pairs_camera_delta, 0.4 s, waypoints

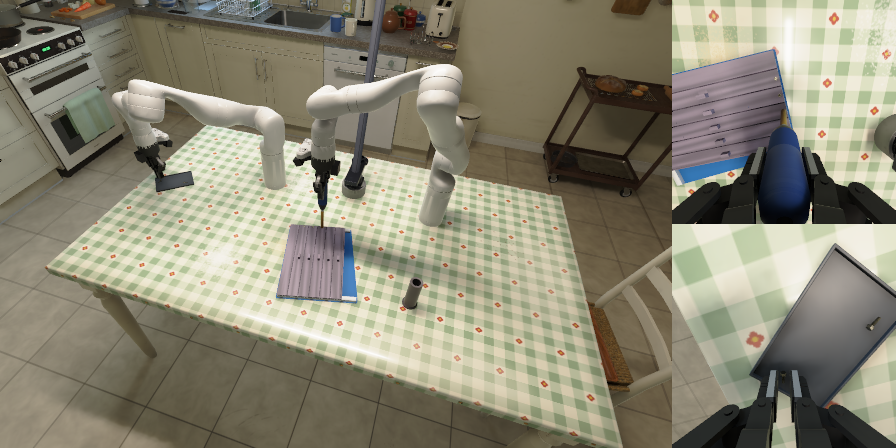R -733 -213 1433, -4 70 71, 82 42 -38, 11. L -45 -115 1166, -4 70 71, 27 -68 68, 33. Camera 1705, 4 -70 -71

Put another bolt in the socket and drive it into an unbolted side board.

R: position x=-1 y=+13 z=+14 rotation rx=+0.0 ry=+0.1 rz=+0.3 | L: position x=+2 y=-30 z=-31 rotation rx=-0.2 ry=+0.0 rz=-0.6 grip=-32
